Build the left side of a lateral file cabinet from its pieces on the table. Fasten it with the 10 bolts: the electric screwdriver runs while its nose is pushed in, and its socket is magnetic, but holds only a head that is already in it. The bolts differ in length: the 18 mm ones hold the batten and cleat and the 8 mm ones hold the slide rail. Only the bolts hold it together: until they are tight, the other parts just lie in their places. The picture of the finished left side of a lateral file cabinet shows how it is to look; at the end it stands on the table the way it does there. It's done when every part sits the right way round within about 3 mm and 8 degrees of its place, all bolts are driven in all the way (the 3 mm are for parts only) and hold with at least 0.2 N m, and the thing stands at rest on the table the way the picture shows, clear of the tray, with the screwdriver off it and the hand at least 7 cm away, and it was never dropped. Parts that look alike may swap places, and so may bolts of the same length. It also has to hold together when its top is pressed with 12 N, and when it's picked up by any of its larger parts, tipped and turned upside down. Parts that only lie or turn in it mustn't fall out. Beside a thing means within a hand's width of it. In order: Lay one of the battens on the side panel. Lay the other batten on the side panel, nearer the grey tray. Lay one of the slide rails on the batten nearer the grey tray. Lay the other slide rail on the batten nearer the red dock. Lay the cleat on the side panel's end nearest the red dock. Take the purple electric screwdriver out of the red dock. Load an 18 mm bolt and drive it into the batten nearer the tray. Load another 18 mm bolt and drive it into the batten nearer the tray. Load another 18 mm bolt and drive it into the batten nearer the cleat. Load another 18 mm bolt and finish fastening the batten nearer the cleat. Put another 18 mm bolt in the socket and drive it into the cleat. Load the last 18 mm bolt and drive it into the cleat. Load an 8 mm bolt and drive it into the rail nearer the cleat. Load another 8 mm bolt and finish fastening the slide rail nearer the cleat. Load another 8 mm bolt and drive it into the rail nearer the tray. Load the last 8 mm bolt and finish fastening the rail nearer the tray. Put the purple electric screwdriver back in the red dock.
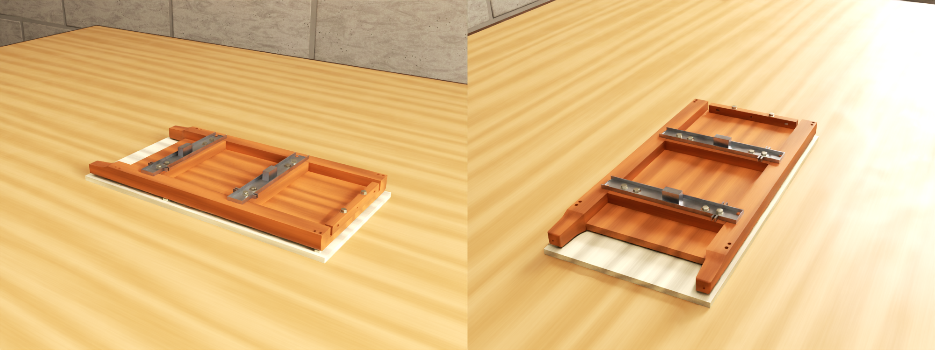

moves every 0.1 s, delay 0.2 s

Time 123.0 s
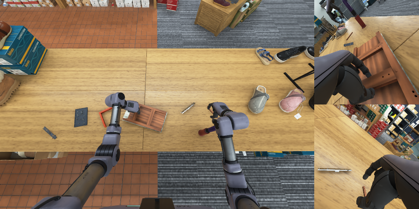C569 R587678306500600500499500600026t515518624i523575626m505544574r489540566l473538559e586647202 L459711316506600504401505509013t514473624i522435626m505455562r488457556l472460551e443644243 E500569

L499502501497500501500t501490498i499512496
L500502500498500501500
L501503500
L501503501499500500500
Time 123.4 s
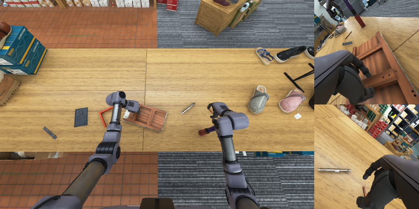C569 R587678306500600500499500600026t515518624i523575626m505544574r489540566l473538559e586647202 L459712316504600499400504508011t514472624i522437626m505455562r488457556l472460551e444642246 E500569

L500503501t503489497
L500504501
L500504500
L500499500t502489498
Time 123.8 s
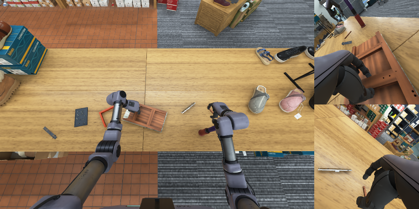C569 R587678306499600500499500600026t515518624i523575626m505544574r489540566l473538559e586647202 L459712316504600498400504508011t514472624i522438625m505455562r488457556l472460551e444642247 E500569

hold
L500500500
hold
hold
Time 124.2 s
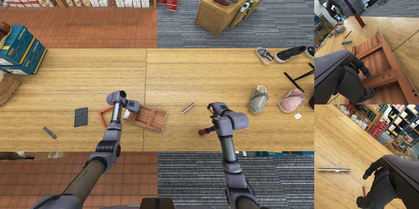C569 R587681305499600500499500600026t515518624i523575626m505544574r489540566l473538559e587649201 L459714315504600498400504508011t514472624i522438625m505455562r488457556l472460551e444644246 E500569

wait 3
Lt503485496i499514496
Lt503478493i498520492m500500501
Lt503477492i498521491
L500501500t504476492i498523491
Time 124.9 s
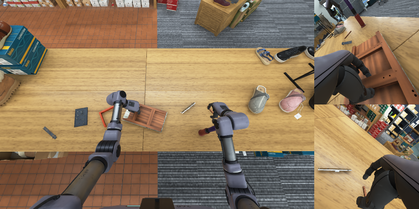C569 R587678306499600500499500600026t515518624i523575626m505544574r489540566l473538559e586647202 L459712316504600498400504508011t514472624i522438626m505455562r488457556l472460551e444642247 E500569

L500502500
L500502500m500500499
L500503499i498523490
L500504499
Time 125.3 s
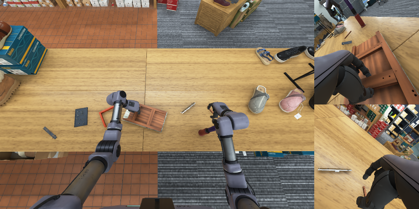C569 R587678306499600500499500600026t515518624i523575626m505544574r489540566l473538559e586647202 L459713316504600498400504508010t513471624i522438626m505455563r488457556l472460551e444642247 E500569

L500505499t506477492
L500505499
L500506499
hold
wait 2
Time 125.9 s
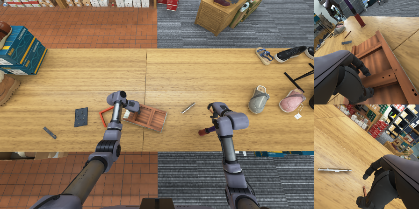C569 R587678306499600500499500600026t515518624i523575626m505544574r489540566l473538559e586647202 L459713316504600498400504508009t513471624i522438626m505455562r488457556l472460551e444641247 E500569

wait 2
Lt506477493
Lt505483495i499518494
Lt502494499i500506499
Lt499500500i500499500
Lt500501500
Li500500499
Lt500502500
Lt500504500i500499500
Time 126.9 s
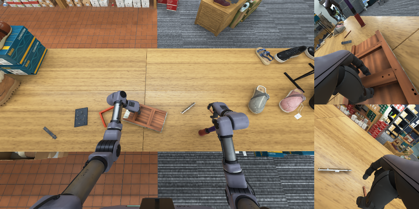C569 R587678306499600500499500600026t515518624i523575626m505544574r489540566l473538559e586647202 L459713316504600498400504508012t513472624i522435626m505455562r488457556l472460551e444641248 E500569

Lt501508500i501494499m500501503r500501503l500501502
Lt501514501i501489500m500502507r500502506l501502505
Lt502515501m500501508r500502508l501502506
Lt502515501i500496500m500501507l500501505
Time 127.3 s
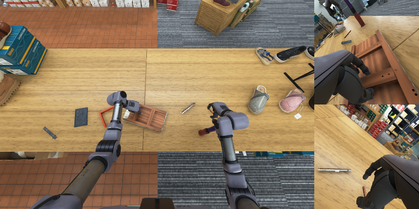C569 R587678306500600500499500600026t515518624i523575626m505544574r489540566l473538559e586647202 L459714316504600498400504508015t513474623i522431625m505456564r488458557l472461552e444641248 E500569

Lt502513501m500500505r500501504l500500504
Li500502500l500500502
Li500501500r500500502
hold
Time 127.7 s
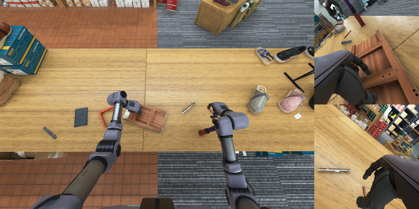C569 R587678306500600500499500600026t515518624i523575626m505544574r489540566l473538559e586647202 L460713316504600498400504508028t516484624i523425625m505457573r489460565l473462559e444641248 E500569

Lt500505501m500500501
Lt499505501
Lt499504501
Lt499504501
Lt499503501
Lt498503500
Lt498503500
Lt498503500
hold
Lt498502500
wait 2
Lt498502500
Lt498501500
hold
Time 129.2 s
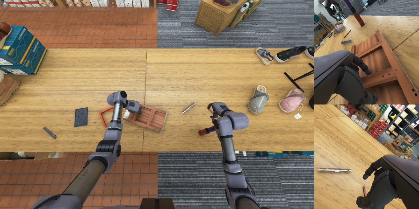C569 R587678306499600500499500600026t515518624i523575626m505544574r489540566l473538559e586647202 L459713316503600498400503508027t515484624i523426625m505457574r489460566l473462559e444641247 E500569

hold
Lt498501500
hold
hold
Lt498500500
hold
hold
hold
hold
hold
hold
Lt498500500
hold
hold
Lt498499501
hold
hold
hold
Lt498500500
hold
Lt498500499
hold
hold
Lt498500500
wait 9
Lt498499500
hold
hold
hold
hold
hold
Lt499499501
hold
hold
hold
Lt498500500
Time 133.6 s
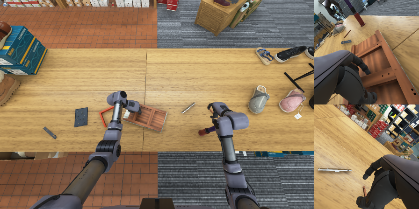C569 R587678306499600500499500600026t515518624i523575626m505544574r489540566l473538559e586647202 L459713316503600498400503508026t515482625i523426625m505457574r489460566l473462559e444641247 E500569

hold
hold
Lt498500499
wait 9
Lt499499501
hold
hold
hold
hold
hold
hold
hold
hold
Lt498500499
hold
hold
hold
hold
hold
hold
Lt499499501
hold
hold
hold
hold
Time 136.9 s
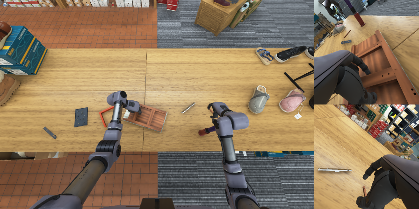C569 R587678306499600500499500600026t515518624i523575626m505544574r489540566l473538559e586647202 L459713316503600498400503508026t515482625i523426625m505457574r489460566l473462559e444641247 E500569

hold
hold
hold
hold
hold
Lt499500500
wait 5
L502503498502501499500t498500499
L502501498504501500500
L502500497506502501500
L502498498506502501500
L501498498504501500500t501499500
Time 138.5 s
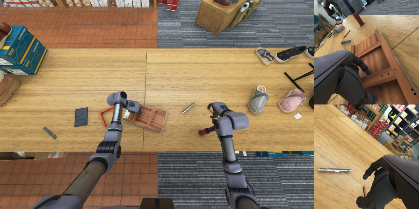C569 R587678305499600500499500600026t515518624i523575626m505544574r489540566l473538559e586647202 L459713316502600501400502509027t514483624i523426625m505457574r489460566l473462559e445643246 E500569

Lt502499501
hold
hold
Lt500497500i500504500
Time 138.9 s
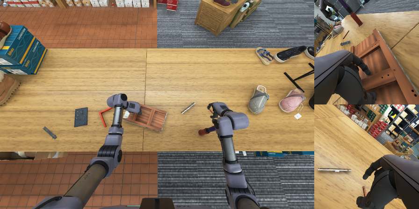C569 R587680305499600500499500600026t515518624i523575626m505544574r489540566l473538559e587649201 L460715314502600507401501510026t514482624i523426625m505457574r489460566l473462559e446647241 E500569

Lt500495500
Lt500495500i500505500
Lt500495500i500505500
Lt500495500i500504500
